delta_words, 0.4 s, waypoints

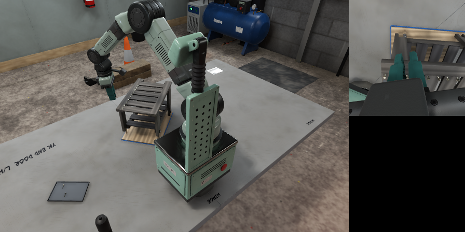R -314 642 988, 9 100 1, -5 0 100, 11. Camera 1644, -1 61 79, 100 2 0

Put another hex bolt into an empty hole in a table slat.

R left 51 down 21 near 88 tipnear 3 ccw 24 tipleft 11
